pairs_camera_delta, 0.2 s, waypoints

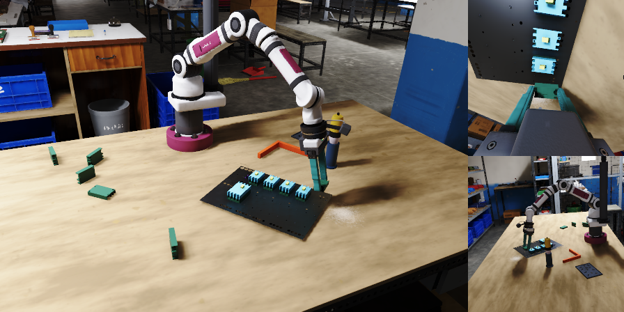R 242 71 1056, 19 91 35, 48 -40 78, 47. Camera 621, 2 -88 -47

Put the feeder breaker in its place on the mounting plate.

position x=-2 y=+29 z=+2 rotation rx=-0.7 ry=+1.9 rz=+0.7 grip=-10
